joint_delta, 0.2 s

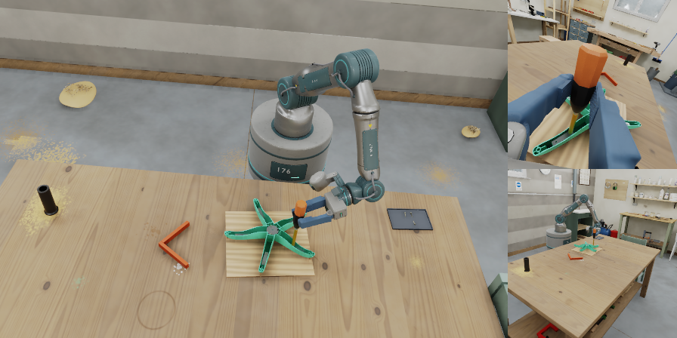R joints -28 41 112 -77 81 -26, 558 7 177, 33 -91 -24, -94 -34 0, 31. Torso joints 110. Base. Camera 1503 -129 1283, -71 -1 -70, -6 100 6

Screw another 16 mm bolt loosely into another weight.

R498498502502501501491 B500500500
